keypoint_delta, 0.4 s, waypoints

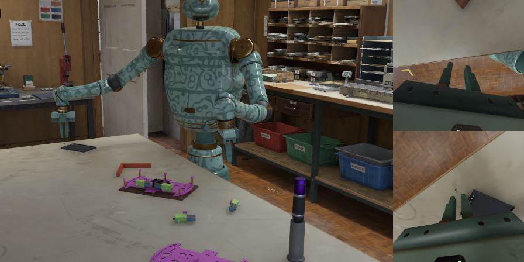R -666 577 2366, 0 100 0, 99 0 16, 13. L 125 518 1773, 8 100 2, -13 -1 99, 28. Base. Camera 626, 0 23 97, 100 -1 0

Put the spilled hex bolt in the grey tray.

R495501510497501502497501499 L500500500
